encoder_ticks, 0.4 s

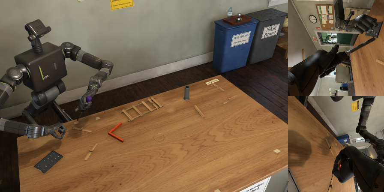R joints 56 66 -67 95 128 -58 -120, 449 -237 851, 43 36 -83, -46 88 14, 0, tips 18 39 106, 19 52 108, 6 45 63, -10 43 56, -22 41 51. L joints 71 19 -66 88 -102 29 119, 580 -116 1024, 70 -44 -56, 28 89 -35, 0, tips 63 -97 79, 21 -38 85, 5 -30 73, -11 -28 67, -29 -45 75. Torso joints 272. Base. Camera 1589 -832 2001, -50 63 -59, 80 60 -5
2688,2793,1285,3131,3507,1388,681,0,18,39,106,19,52,108,6,45,63,-10,43,56,-22,41,51,2860,2269,1297,3045,892,2373,3400,0,63,-97,79,21,-38,85,5,-30,73,-11,-28,67,-29,-45,75,272,0,0,2048

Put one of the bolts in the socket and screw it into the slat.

2683,2735,1296,3201,3493,1468,586,0,21,55,95,22,37,98,6,45,64,-10,43,56,-22,41,51,2862,2268,1296,3049,883,2376,3413,0,64,-96,80,21,-38,81,5,-32,69,-11,-30,63,-29,-45,74,270,0,0,2048
